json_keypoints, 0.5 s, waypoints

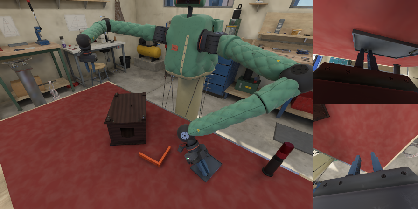R 675 -435 1042, 0 0 -100, 70 -71 0, 30. L 689 538 779, 12 70 -71, -99 17 0, 11. Base. Camera 1141 603 1434, -63 -53 -56, -65 76 1
{"right": {"points": [675.5, -435.3, 1161.9, 657.8, -417.3, 1041.9, 693.1, -452.8, 1041.8]}, "left": {"points": [675.1, 454.7, 863.4, 673.7, 541.0, 778.6, 704.6, 535.8, 778.5]}, "base": [0.0, 0.0, 0.000]}

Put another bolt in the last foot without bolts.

{"left": {"points": [675.1, 455.0, 862.4, 679.4, 540.2, 777.4, 699.1, 536.9, 777.4]}}
